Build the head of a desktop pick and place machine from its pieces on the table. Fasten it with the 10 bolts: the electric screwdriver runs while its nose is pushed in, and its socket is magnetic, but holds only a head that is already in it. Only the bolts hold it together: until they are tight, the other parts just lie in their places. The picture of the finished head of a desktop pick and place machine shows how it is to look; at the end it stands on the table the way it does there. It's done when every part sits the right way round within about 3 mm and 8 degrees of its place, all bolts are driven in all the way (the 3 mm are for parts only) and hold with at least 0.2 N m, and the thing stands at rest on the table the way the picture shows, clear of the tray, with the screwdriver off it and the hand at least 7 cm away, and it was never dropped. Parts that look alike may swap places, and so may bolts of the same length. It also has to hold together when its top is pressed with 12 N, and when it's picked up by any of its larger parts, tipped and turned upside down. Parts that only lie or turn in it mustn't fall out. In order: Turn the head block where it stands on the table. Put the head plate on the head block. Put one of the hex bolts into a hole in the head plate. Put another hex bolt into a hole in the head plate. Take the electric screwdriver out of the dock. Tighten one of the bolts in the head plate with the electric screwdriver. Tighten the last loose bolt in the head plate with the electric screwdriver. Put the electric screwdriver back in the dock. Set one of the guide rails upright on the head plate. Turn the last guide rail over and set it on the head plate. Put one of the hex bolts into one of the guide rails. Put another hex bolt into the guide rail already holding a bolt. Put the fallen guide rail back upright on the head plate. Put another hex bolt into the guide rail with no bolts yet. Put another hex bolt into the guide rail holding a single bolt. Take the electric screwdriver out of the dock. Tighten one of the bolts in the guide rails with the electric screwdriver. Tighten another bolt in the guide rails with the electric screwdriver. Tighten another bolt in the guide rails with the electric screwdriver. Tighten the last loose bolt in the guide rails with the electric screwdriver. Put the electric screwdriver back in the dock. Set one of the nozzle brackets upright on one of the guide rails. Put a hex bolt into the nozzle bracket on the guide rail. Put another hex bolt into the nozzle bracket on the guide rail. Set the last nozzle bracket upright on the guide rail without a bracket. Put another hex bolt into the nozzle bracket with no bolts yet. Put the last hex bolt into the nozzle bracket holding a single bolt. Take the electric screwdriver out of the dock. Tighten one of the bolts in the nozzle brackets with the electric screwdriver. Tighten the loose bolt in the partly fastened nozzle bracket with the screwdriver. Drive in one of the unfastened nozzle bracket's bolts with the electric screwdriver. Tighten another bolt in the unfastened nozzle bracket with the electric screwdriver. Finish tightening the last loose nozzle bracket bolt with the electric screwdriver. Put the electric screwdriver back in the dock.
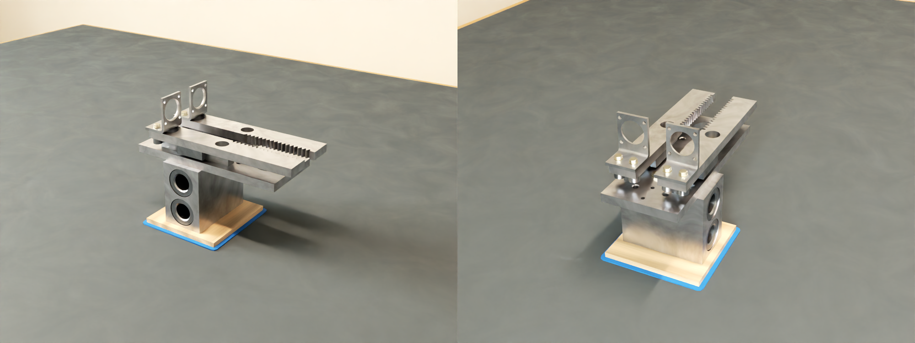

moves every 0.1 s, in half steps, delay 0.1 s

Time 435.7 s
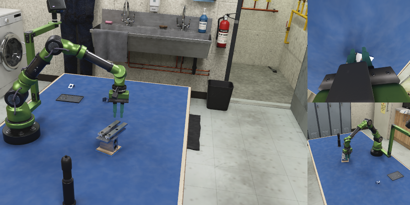C525 R465683597499600494599502516022e397593585

R479518598496450501500
R472516595498450500500
R466516595500452500500
R462518593500452502500
R461518591498452500500
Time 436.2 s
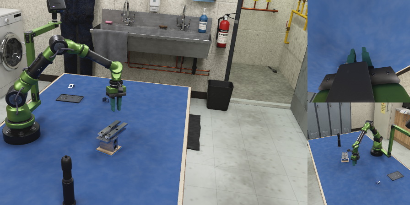C525 R457688624501600492580504559022e397595594

R457518590498452500500
R451516590500452500500
R450514588500452500500
R448512584500452500500
R445510581502452500500
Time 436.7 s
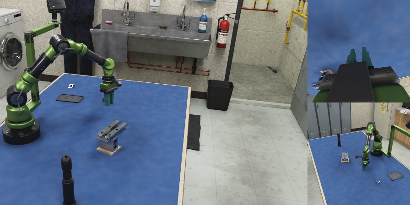C525 R445692648505600492545505589022e396598604

R445512579502452500500
R443514579500454500500
R434516577502454500500
R427516572502454500500
R424514568502454500500
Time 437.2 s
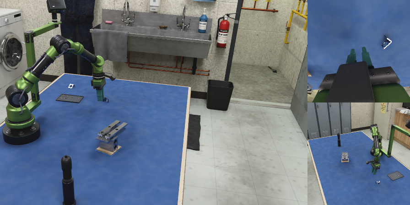C525 R428696670508600496502504600022e393600613

R422510569502454500500
R419508563504454499500
R416508560504454499500
R415508556504456499500
R415506552504456501500
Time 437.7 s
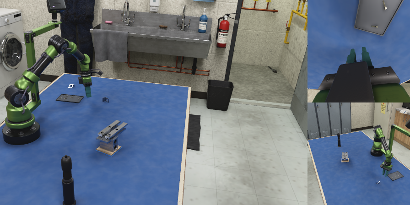C525 R406698687510600502459502591022e388602621

R414504548504458501500e492512522
R422506540504462499500e504518518
R444518528502472500500
R468528513502484500500
R485524505e508514509
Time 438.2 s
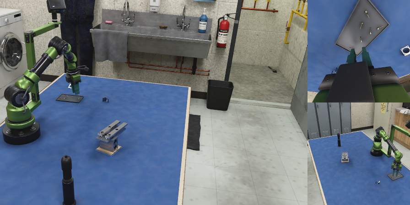C525 R386702698508599507432500573022e387606626

R495514503
hold
hold
hold
hold
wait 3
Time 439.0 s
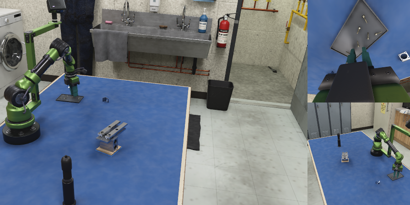C525 R385704698508599508431500572022e388608627

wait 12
R500502500500500500489
R500506500500502500500
R500512500500506500500
R498512500500506500500
R496510501500504500500
R498506500
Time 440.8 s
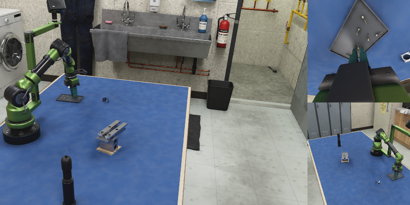C525 R385706698508599508433500575011e388609628

R500504500
hold
R500502498500500500489
hold
hold
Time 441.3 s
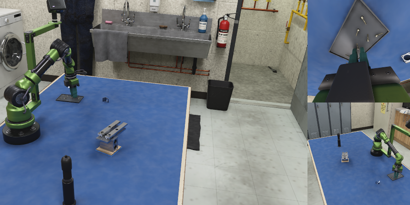C525 R385707698508599508434499575010e388609628

hold
hold
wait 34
R502496500
R502482498
R518472488497506496500
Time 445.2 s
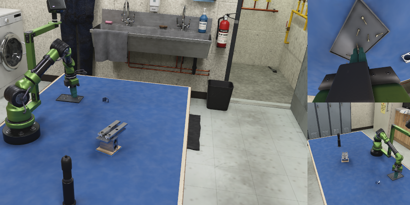C525 R385706698508599508434500575006e388609628

R547474472491516487500
R572480453488524482500
R584488440487528478500
R588494433489530476500
R586498432489528474500
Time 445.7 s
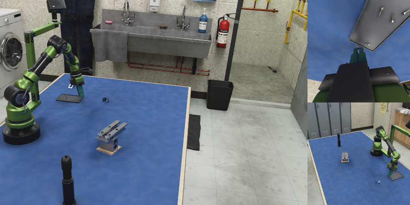C525 R401701687523597497450515585006e386604624

R582502430487528474500
R582500430489528474500
R583500426491528473500e507498493
R578498423491528473500e518502486
R576494421490528471500
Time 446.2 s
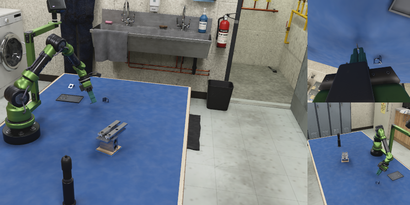C525 R426701665544587477483533593006e387601620

R574490420492528471500
R573484416492526471500
R570480412492526469500
R566478413494526469500
R561476416494524469500e509500492
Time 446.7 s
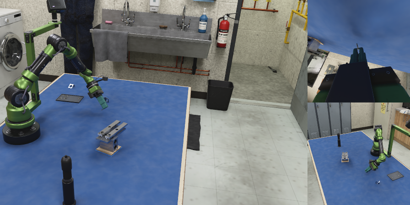C525 R446697642558570458517539590006e388600618

R556474415493524467500
R552472414495524464500
R550468412495522464500
R547466411495520464500
R546462407495520464500
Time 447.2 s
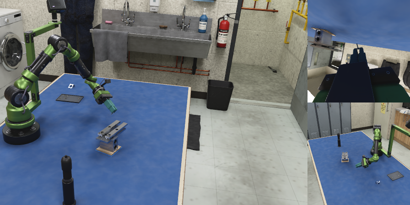C525 R460688618567547442548533581006e389600616

R544458403495518464500
R539456402496516462500
R533456403496514460500
R526456407496514460500
R522458408496512460500
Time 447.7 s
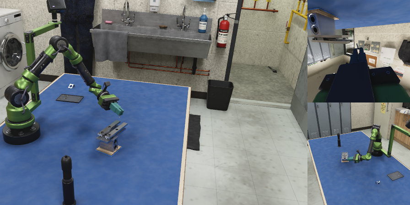C525 R470677592569520430569514571006e392600614

R518472419497510464500
R514494438497506474500
R510508461497504484500
R505512483
R501510496500500498500
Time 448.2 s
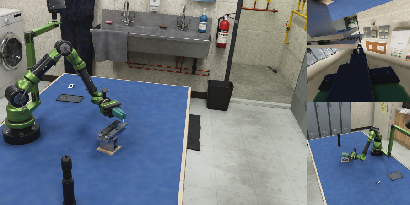C525 R474675577567504426574501567006e397605614

hold
hold
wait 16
R498500498
R494500491
R492502481
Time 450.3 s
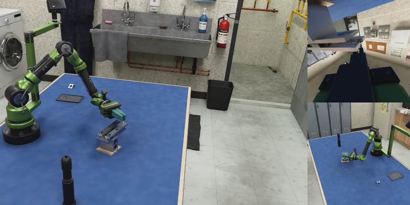C525 R473675577568503426574500568006e397605614

R486504472
R483506467
R482504463
R482504463
R486508472
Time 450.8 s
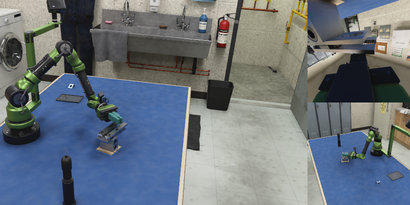C525 R469676568568503426574500568006e397604612

R491514484
R494516491
R497512496
R500508498
hold
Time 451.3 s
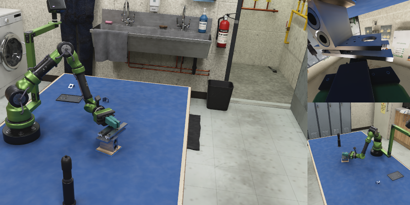C525 R467679565567503426574500568006e399606612

R500502500
R502504500
hold
R498500500
R496500503
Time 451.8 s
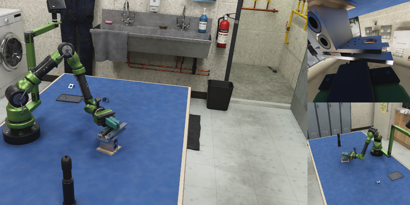C525 R468680565567503426574500567006e400606612

hold
R500502498
hold
hold
R501500496
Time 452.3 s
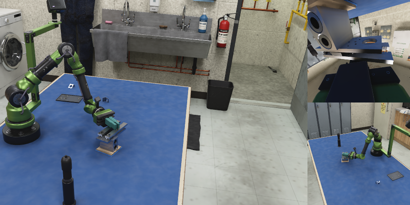C525 R467680565568503426574500568006e400606612

R502500498
R502500498
R502500500
R502500502
R500500502
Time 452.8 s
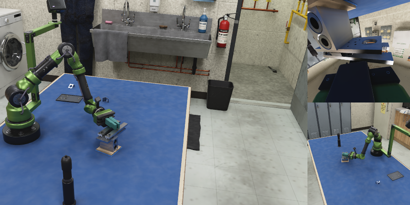C525 R468681565567503426574500567006e400607612

hold
R498502500
R496502499
R498500498
hold
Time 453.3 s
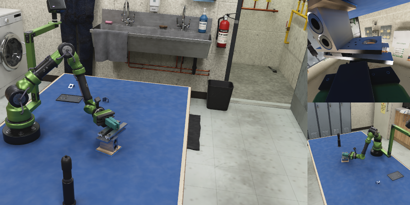C525 R467681565568503426574500568006e400607613

hold
hold
R500500500
R500502500
hold
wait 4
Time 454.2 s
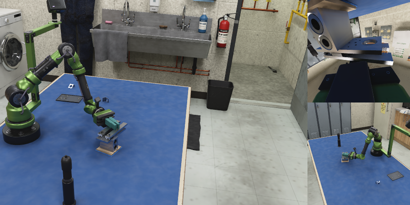C525 R467681565567503426574500568006e400607613

hold
hold
hold
hold
hold
R500502500
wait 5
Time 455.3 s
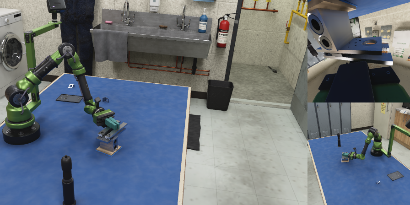C525 R467681565567503426574500567006e400607613

hold
hold
hold
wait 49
R500502500500500500515
R500502500500500500506
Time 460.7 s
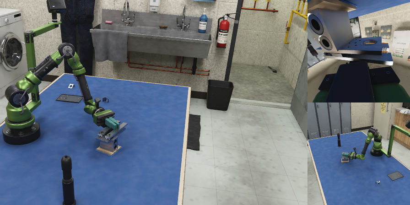C525 R467681565567503426574500567006e400607613

hold
hold
hold
hold
R498500502
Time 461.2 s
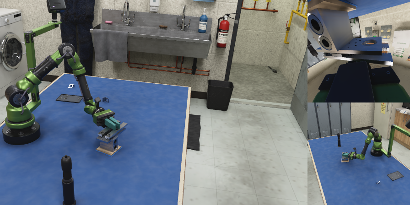C525 R467681565567503426574500567012e400607613

R495490507
R490478512
R487462515
R488458529501498504500
R492478561501496516500
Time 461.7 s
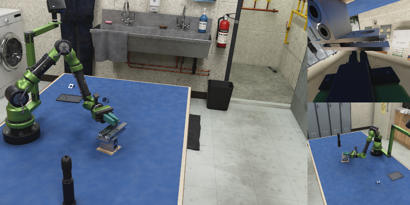C525 R465675568568503426574500568012e396603613

R494504589504492528500
R492524602504490532500
R488536602502488532510
R483540599502488532500
R479542598504486532500
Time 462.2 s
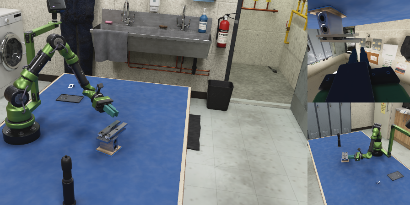C525 R462680595570526434564519575016e387598615

R474542601504486532500
R468540602504484532500e505504503
R465540597504484532500
R463536589504484532500e506506501
R459532588504480532500
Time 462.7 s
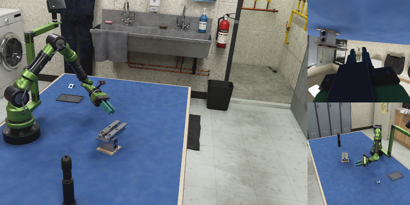C525 R453691622568549445544532584022e387599617

R456528584506480529500
R452526587506480529500
R448524588506480529500
R442522587506478529500
R436520586506476529500
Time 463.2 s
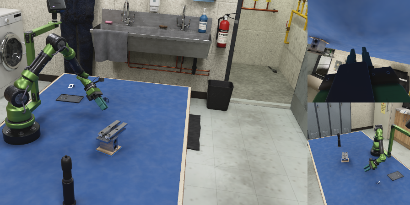C525 R439698646560570461517537591022e386600620

R428514586506476529500
R424510587508476529500e509508502
R423506583508476529500
R426502576508476527500e509508502
R424498577508474527500
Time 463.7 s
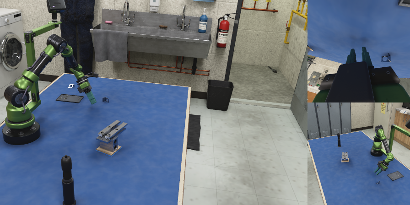C525 R418700669546586478486531594022e387602621

R423494575508474527500
R417492572509474527500
R414494568511474526500
R412498569511472526500
R412502567511472526500
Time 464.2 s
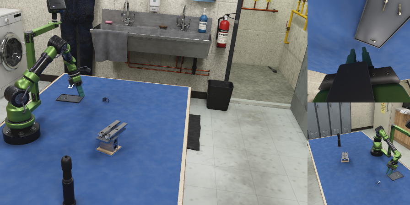C525 R395699688527596496456516589022e387604624

R413498563511474526500
R421498553511476522500
R444516536507482515500
R467530519506490509500
R487526507503496505500
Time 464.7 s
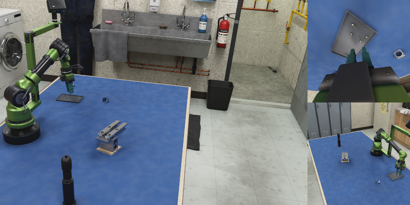C525 R378701700510599506440502580022e387609628

R496512501
R500504500
hold
hold
R502500498
hold
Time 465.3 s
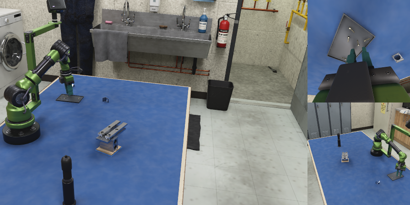C525 R377704700509599507439500579022e388611629

R500500500
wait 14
R500502500500500500489
R498506500
R498512500
R498512500
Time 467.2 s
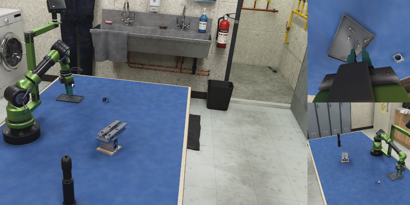C525 R377705700509599507439500579011e388611630

R498512500
R498510500
R498506500
R498504500
R498504500500500500489
